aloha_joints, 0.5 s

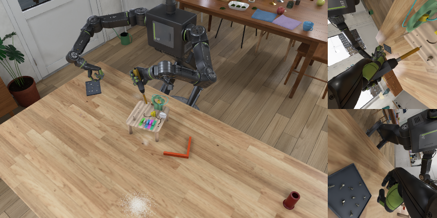R joints 85 48 -102 67 -42 88 26, 482 -249 828, 21 45 -87, -90 43 0, 1, tips 17 35 106, 18 58 108, 7 43 74, -10 40 66, -21 39 60. L joints 70 41 -39 82 107 -79 -127, 585 160 1064, 75 -50 -44, 64 71 29, 0, tips 63 -97 79, 21 -40 83, 5 -30 65, -11 -30 62, -28 -40 70. Torso joints 350. Base. Camera 1253 895 1890, -55 -43 -71, -60 80 -2
[1.226, 0.723, -0.680, 1.435, 1.873, -1.387, -2.222, 0.00, 0.063, -0.097, 0.079, 0.021, -0.040, 0.083, 0.005, -0.030, 0.065, -0.011, -0.030, 0.062, -0.028, -0.040, 0.070, 1.487, 0.840, -1.784, 1.173, -0.727, 1.528, 0.461, 0.01, 0.017, 0.035, 0.106, 0.018, 0.058, 0.108, 0.007, 0.043, 0.074, -0.010, 0.040, 0.066, -0.021, 0.039, 0.060, 0.350, 0.000, 0.000, 0.000]

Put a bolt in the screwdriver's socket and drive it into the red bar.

[1.132, 0.812, -0.661, 1.394, 1.833, -1.318, -2.291, 0.00, 0.064, -0.096, 0.080, 0.021, -0.039, 0.080, 0.005, -0.031, 0.061, -0.011, -0.031, 0.058, -0.028, -0.041, 0.068, 1.500, 0.670, -1.902, 0.904, -0.850, 1.655, 0.614, 0.01, 0.017, 0.035, 0.107, 0.018, 0.059, 0.108, 0.007, 0.043, 0.074, -0.010, 0.040, 0.066, -0.021, 0.039, 0.060, 0.351, 0.000, 0.000, 0.000]
